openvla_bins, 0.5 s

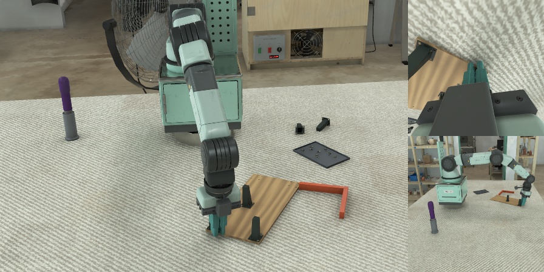R 34 225 1452, 0 83 56, -95 17 -27, 7. Camera 840, -4 -91 -42

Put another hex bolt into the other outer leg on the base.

128 128 129 128 128 128 29
